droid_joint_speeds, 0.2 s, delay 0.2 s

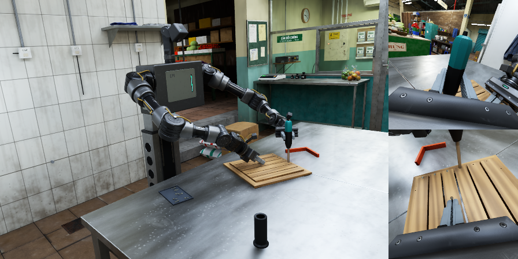R joints 62 13 -93 77 -23 -13 -111, 591 89 40, 33 70 -64, 90 -43 0, 2. L joints 47 40 -70 74 4 28 -121, 684 184 160, 58 -82 1, -82 -58 -1, 32. Torso joints 735. Base. Camera 1369 -1083 588, -71 66 -25, 69 72 -7

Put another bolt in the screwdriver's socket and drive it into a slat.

[0.00, 0.00, 0.00, 0.01, 0.00, -0.01, 0.00, 0.97, 0.03, 0.05, 0.01, 0.10, -0.03, -0.07, 0.02, 1.00, 0.000, 0.000, 0.000, 0.00]
